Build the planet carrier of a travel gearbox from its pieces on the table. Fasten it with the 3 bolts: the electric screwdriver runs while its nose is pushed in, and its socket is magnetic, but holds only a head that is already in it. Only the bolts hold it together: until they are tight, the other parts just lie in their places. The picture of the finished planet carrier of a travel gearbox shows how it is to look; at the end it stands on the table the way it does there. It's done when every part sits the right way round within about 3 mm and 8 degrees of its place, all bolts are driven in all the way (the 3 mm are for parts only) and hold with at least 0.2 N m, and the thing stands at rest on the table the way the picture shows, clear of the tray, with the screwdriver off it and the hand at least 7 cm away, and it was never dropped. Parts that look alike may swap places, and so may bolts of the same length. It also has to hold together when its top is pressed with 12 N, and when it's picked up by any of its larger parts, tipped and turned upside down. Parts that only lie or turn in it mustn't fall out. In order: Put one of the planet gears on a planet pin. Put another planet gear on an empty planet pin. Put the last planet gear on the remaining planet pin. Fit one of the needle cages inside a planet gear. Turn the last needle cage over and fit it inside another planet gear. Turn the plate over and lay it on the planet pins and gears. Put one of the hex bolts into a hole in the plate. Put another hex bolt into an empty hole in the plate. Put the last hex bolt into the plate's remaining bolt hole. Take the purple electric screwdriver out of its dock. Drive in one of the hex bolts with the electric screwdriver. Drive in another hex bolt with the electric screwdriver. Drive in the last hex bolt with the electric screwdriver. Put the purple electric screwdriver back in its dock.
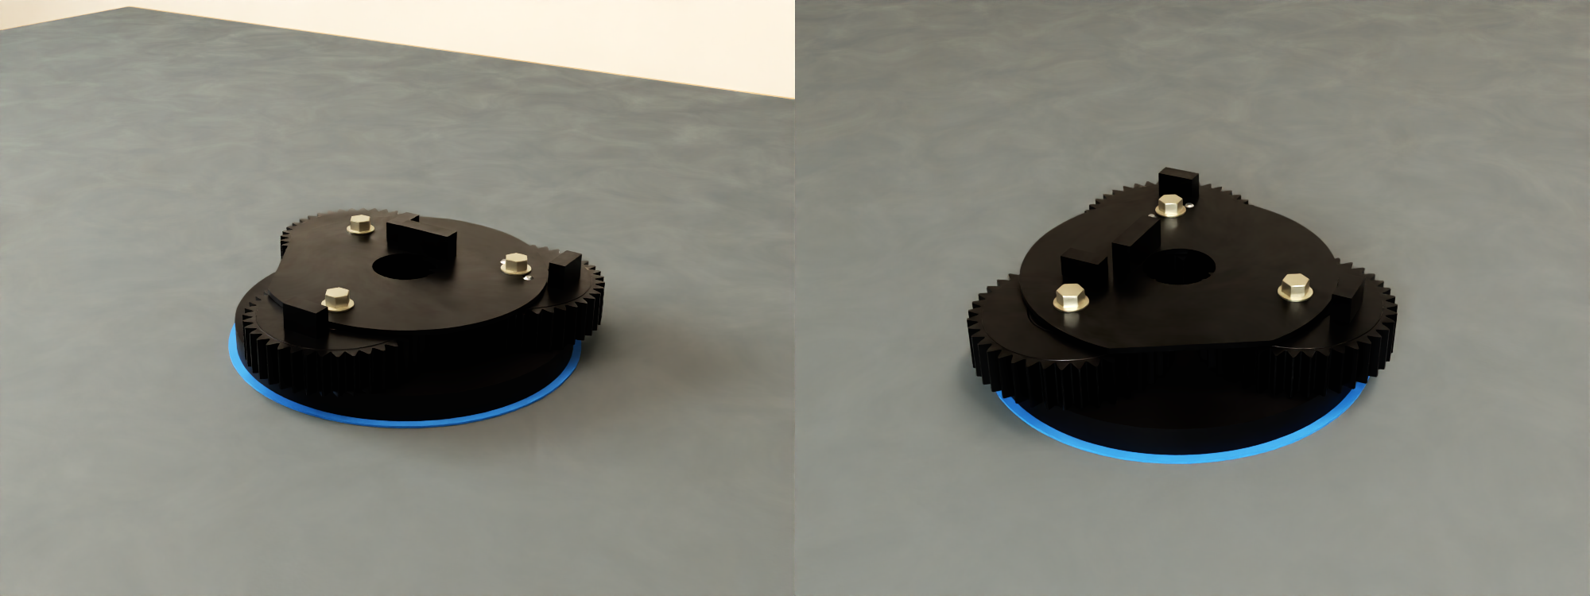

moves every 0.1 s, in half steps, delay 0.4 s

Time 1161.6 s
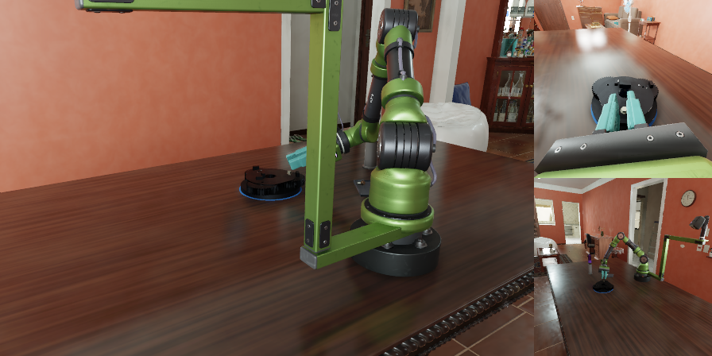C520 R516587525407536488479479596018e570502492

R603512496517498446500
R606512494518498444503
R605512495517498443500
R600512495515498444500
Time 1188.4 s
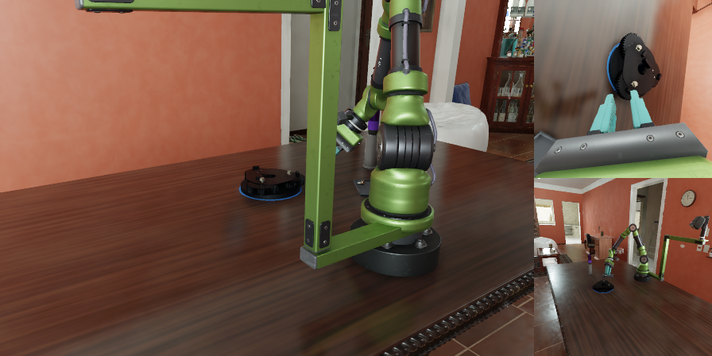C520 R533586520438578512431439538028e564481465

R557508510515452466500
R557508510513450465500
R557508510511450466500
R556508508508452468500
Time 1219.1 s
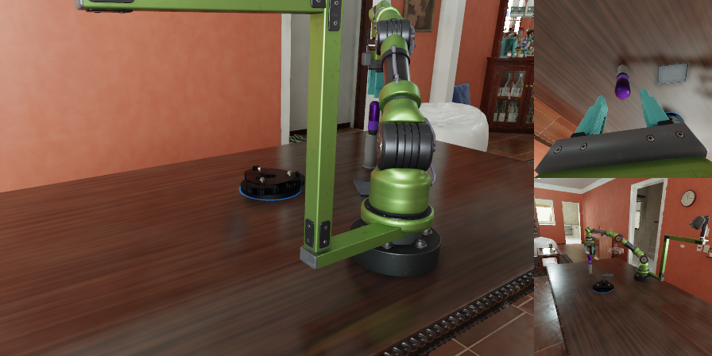C520 R582551571500600500503500400058e569507496

R501554502
R500552500
R500546500
R500532500
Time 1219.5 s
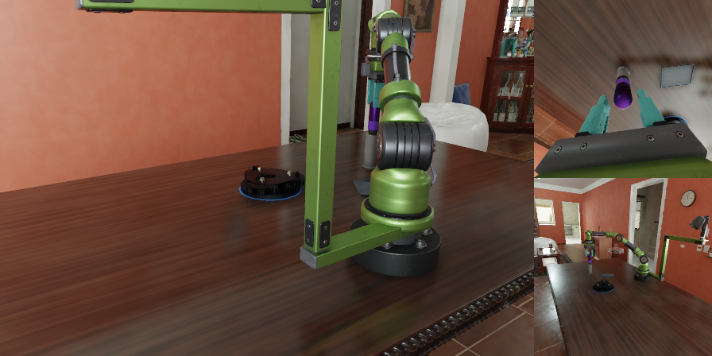C520 R583559572500600500503500400050e569506495

R500518500
R500506500
hold
hold
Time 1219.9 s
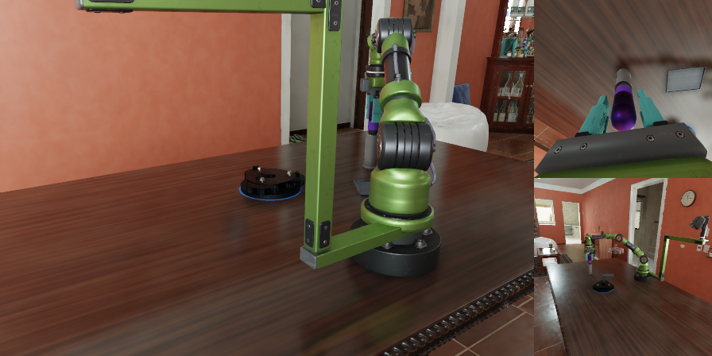C520 R583570572500600500503500400050e570506495

R500500500500500500460
R500500500500500500460
R500500500500500500460
R500500500500500500460
R500500500500500500467
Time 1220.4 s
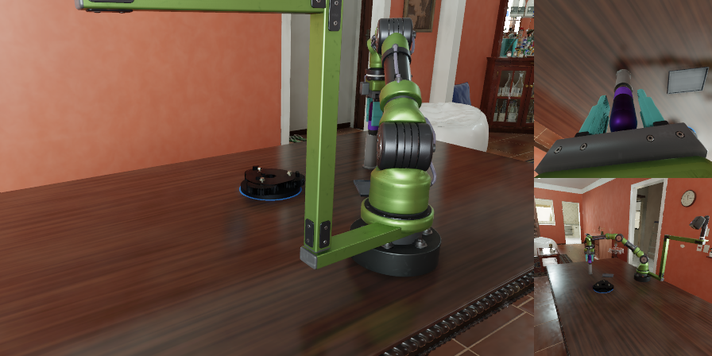C520 R583571572500600500503500400050e570506495

hold
hold
hold
hold
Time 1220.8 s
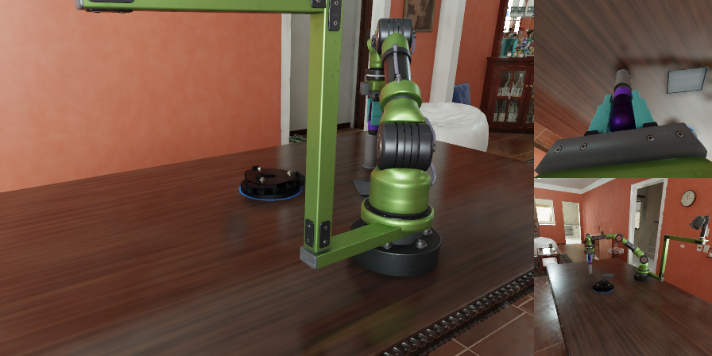C520 R583571572500600500503500400033e570506495

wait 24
R500492500
R500480500
R501460497504500499500
R500440493509498499500
R498428489513500498500
R497426485515500497500
R497426485511500498500
R497426492
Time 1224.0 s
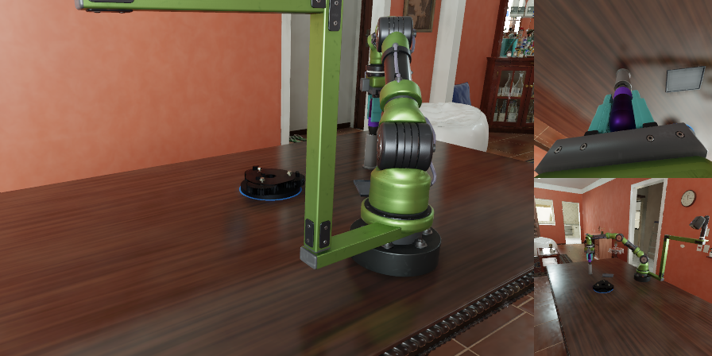C520 R583567571500600501503501400033e570504494

R483438492
R459456486
R433472475497500499500
R414486469496500501500
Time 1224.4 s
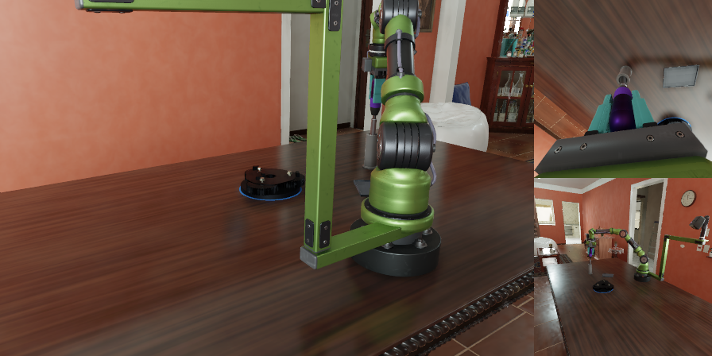C520 R582551568502599511504511401033e568495485

R405496465496500501500
R402498465496500501500
R402498465497500502500
R403500464497500502500
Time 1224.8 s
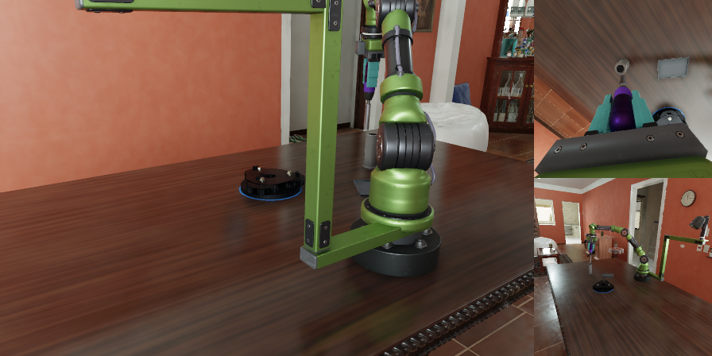C520 R571541564502599510504510401033e563490480

R403502464496500501500
R403502464496500501500
R403504464497500502500
R405504465497500502500
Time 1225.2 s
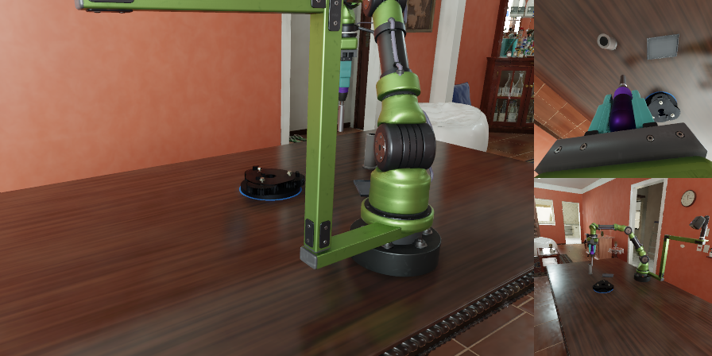C520 R552541557502600508504508400033e557487475

R402506465496500501500
R401508463496500501500
R403510464497500502500
R405512465497500502500
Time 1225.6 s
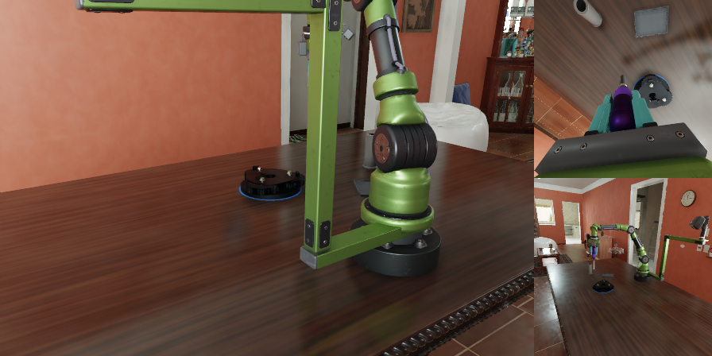C520 R531542549501600505503505400033e551485471

R418518471496500501500
R438526476
R462528487
R484524494
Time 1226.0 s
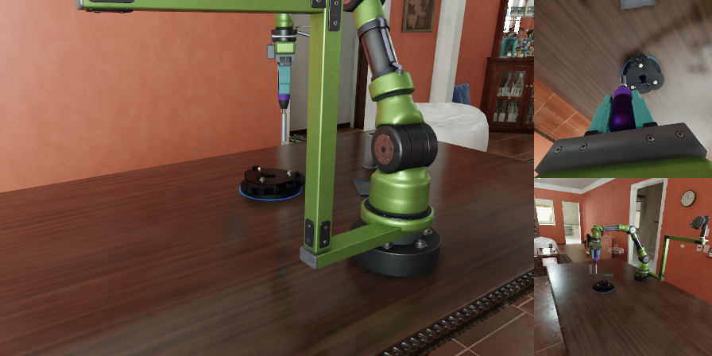C520 R509544541500600502503502400033e544486470

R496514498
hold
hold
hold
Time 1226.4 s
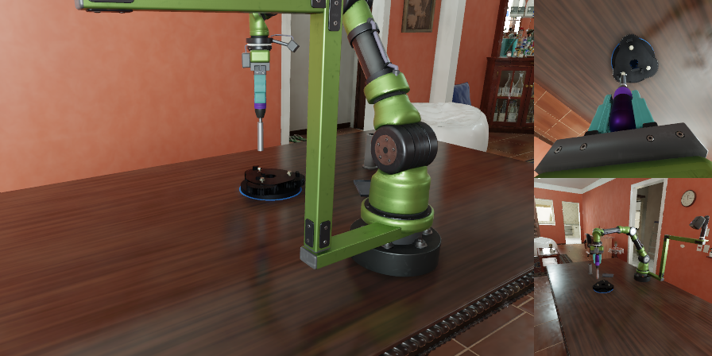C520 R495549536500600500503500400033e539488471

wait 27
R500500500
R501506502
R501516502
R503526501
R502532499
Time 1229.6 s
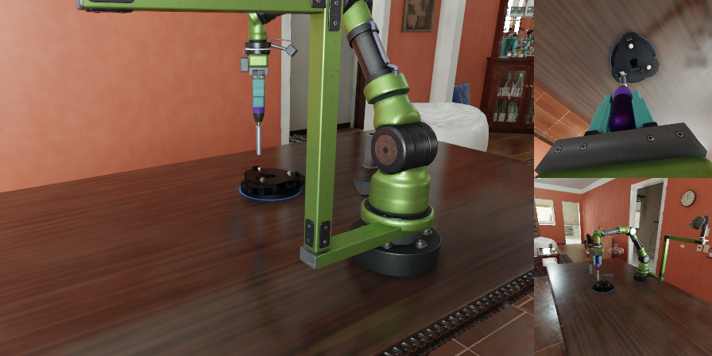C520 R495551535500600500503500400033e539488471

R502528499
R500518500
R500510500
R500506500
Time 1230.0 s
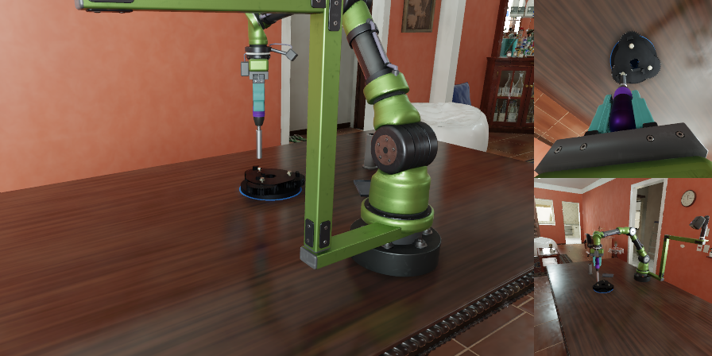C520 R495555536500600500503500400033e539488472

R500506500
R500506500
R500506500
R500506500
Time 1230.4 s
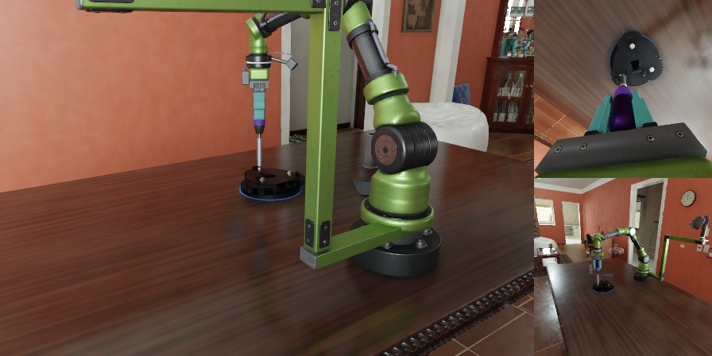C520 R495560536500600500503500400033e539489472

R500506500
hold
R500502500
R500504500
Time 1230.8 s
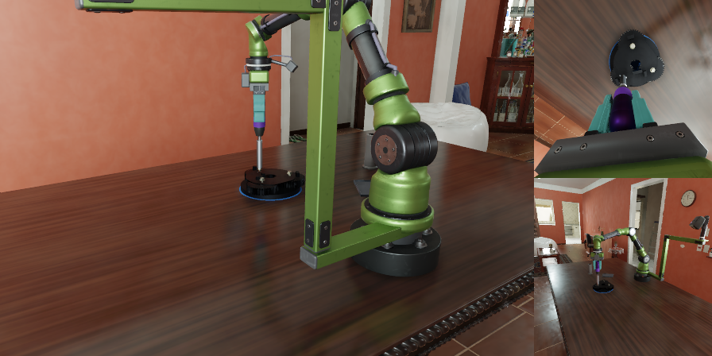C520 R495561536500600500503500400033e539489473

R500506500
R500508500
hold
R499508498
hold
R499508498
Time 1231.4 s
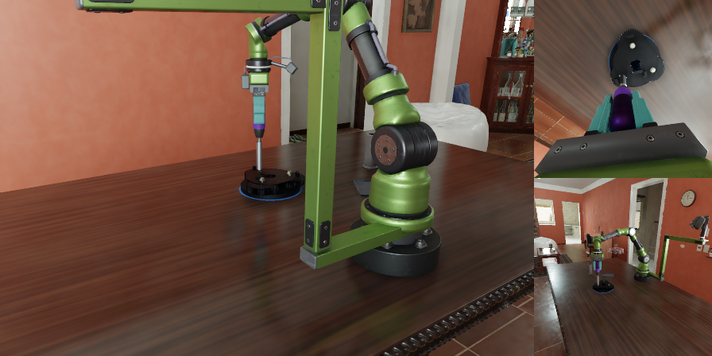C520 R495562536500600500503500400033e538489473

R500510500
R500512500
hold
R499512498
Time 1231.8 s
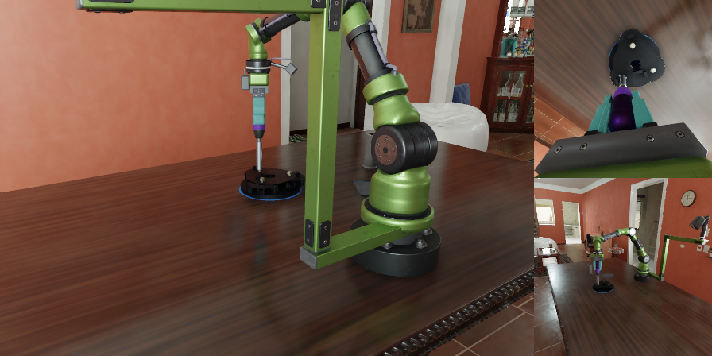C520 R495562535500600500503500400033e538489473

R500512500
R500512500
R500512500
R500514500
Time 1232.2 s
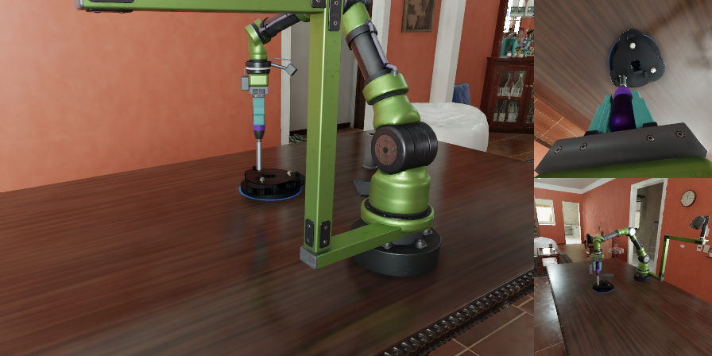C520 R495563536500600500503500400033e538489473

hold
R500514500
R500516500
hold
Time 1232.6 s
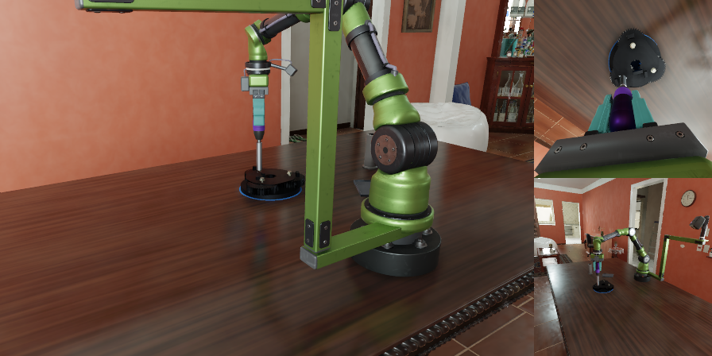C520 R495563536500600500503500400033e538489473

hold
hold
hold
hold
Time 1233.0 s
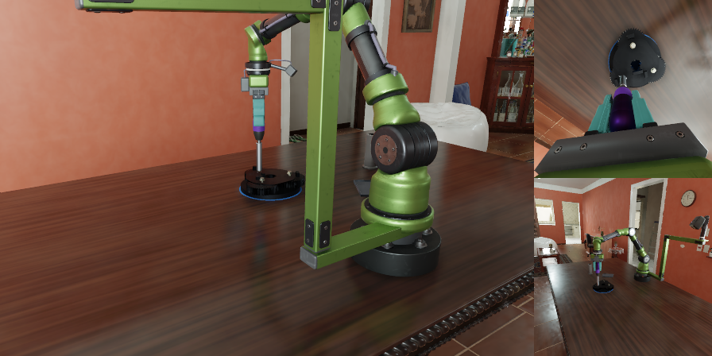C520 R495564536500600500503500400033e538489473

hold
hold
hold
hold
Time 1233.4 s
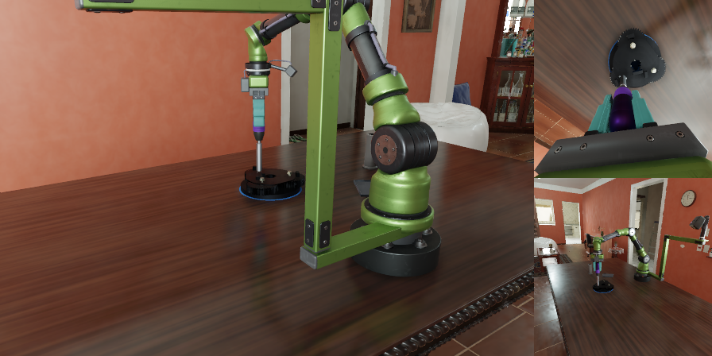C520 R495564536500600500503500400033e538490473

hold
hold
hold
hold
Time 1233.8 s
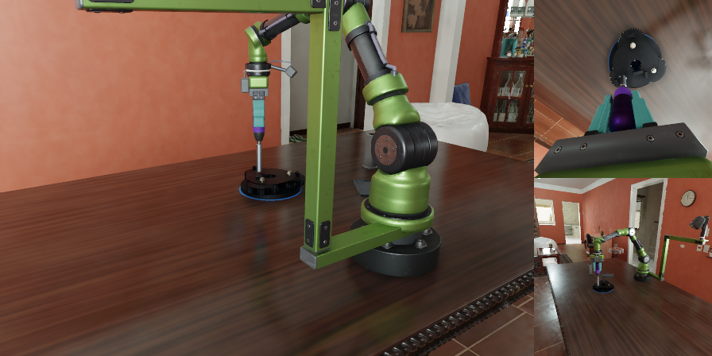C520 R495564536500600500503500400033e538490473

hold
hold
hold
R500506500
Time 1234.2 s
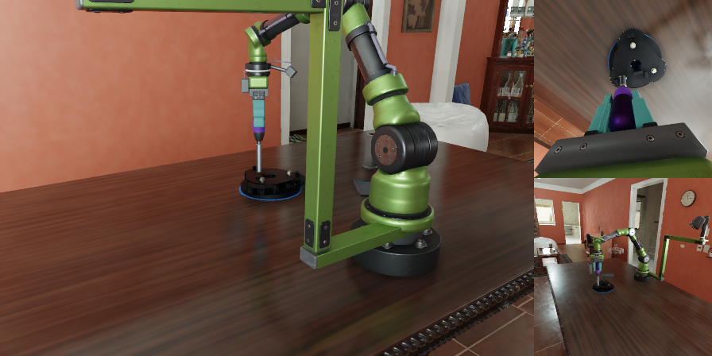C520 R495564536500600500503500400033e538490473

R502500499
R501486497
R499468498
R499450491
R502448474
R505458453
R508474432
